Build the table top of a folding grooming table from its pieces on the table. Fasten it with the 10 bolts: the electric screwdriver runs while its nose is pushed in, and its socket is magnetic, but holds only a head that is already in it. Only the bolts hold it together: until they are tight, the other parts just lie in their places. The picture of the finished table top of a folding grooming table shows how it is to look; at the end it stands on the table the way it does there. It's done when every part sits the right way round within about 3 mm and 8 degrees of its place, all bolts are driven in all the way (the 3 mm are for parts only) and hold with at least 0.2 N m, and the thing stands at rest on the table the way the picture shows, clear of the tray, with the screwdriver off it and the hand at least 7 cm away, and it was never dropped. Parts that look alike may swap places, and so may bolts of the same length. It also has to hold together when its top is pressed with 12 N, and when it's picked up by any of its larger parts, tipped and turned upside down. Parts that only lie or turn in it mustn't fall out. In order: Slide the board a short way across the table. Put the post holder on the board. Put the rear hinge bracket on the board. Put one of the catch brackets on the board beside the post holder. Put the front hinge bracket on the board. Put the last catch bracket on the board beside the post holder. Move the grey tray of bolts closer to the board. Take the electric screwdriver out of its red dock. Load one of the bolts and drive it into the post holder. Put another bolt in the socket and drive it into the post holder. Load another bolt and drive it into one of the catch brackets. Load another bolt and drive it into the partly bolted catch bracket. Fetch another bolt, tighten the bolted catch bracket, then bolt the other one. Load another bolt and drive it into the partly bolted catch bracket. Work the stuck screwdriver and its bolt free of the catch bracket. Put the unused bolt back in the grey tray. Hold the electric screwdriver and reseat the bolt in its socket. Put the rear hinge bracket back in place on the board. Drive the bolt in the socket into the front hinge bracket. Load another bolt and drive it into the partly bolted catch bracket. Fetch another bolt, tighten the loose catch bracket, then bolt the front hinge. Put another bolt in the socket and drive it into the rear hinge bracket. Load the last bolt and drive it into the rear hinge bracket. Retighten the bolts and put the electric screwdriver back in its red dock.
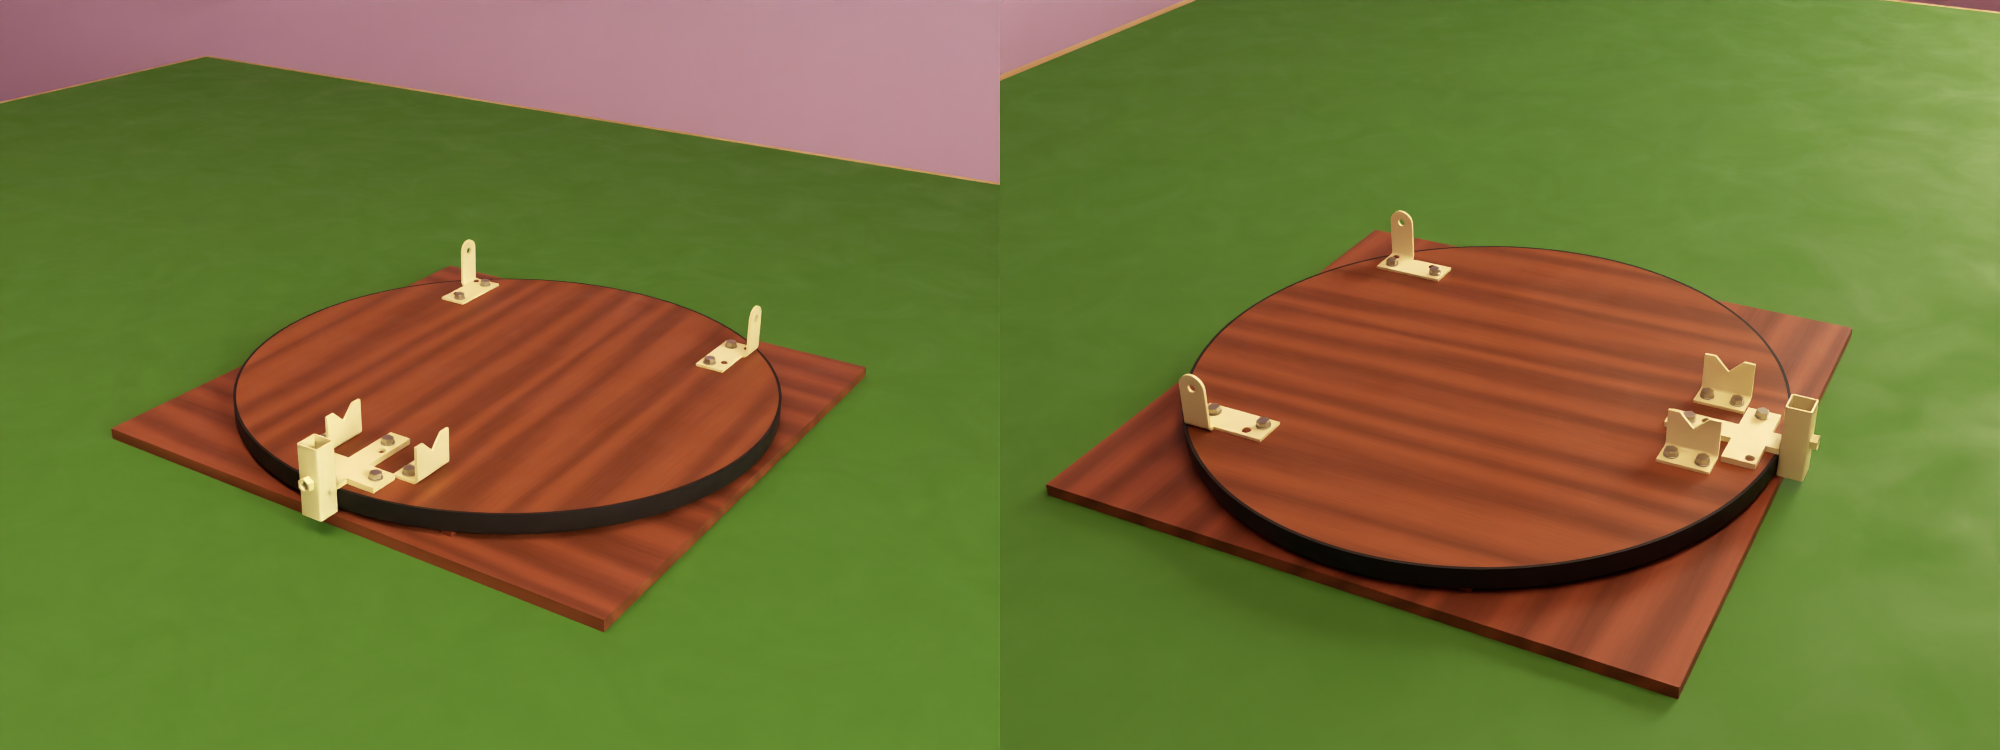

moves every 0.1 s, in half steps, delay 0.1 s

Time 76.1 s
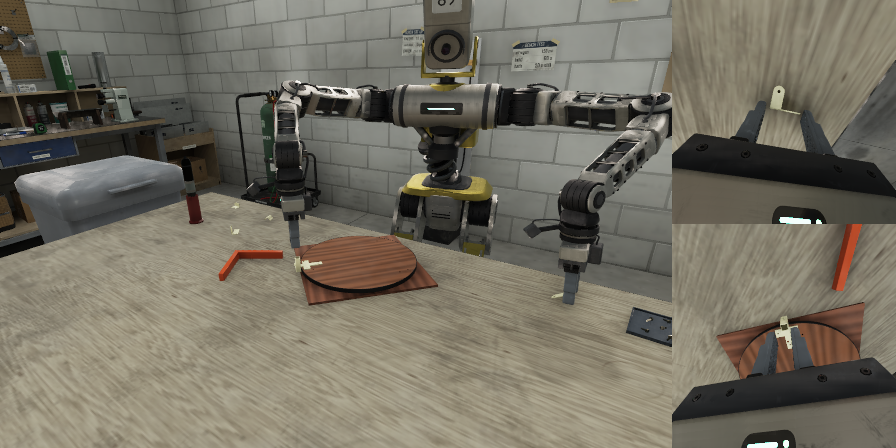C522 R471601471500600500481500598020e470522538 L620620432504600494559503581049e671533472

hold
hold
hold
L500500500500500500490
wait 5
L498498501
L500488500
L500476500
L500464500
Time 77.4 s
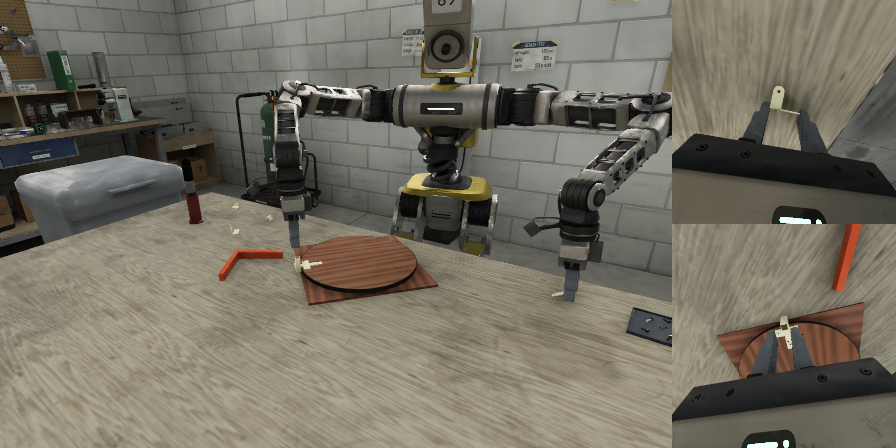C522 R472601471500600500481500598020e470522538 L620618432504600494559503581039e672533472

L500456500
L501460502
L500470503
L500484500
hold
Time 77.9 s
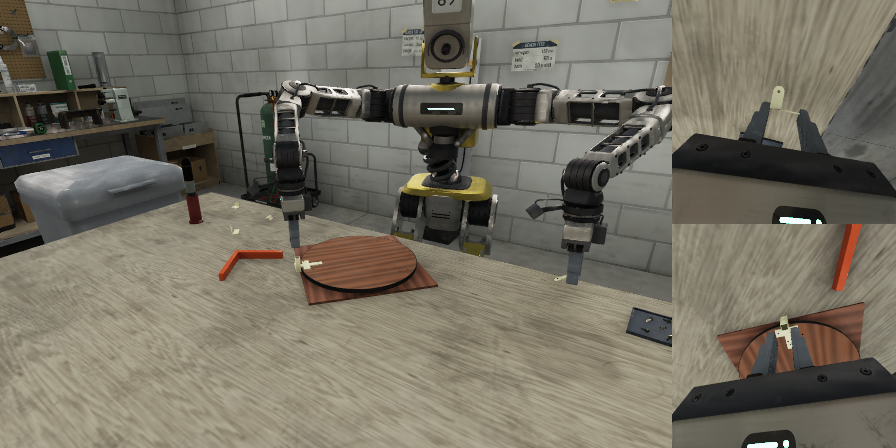C522 R472601471500600500481500598020e470522538 L620608432504600494559503581039e674530474

hold
hold
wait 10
R506498501 L494498505504502502500
R516492501498498497500 L482494513509504506500
R534484502491494494503 L465488523517506513500
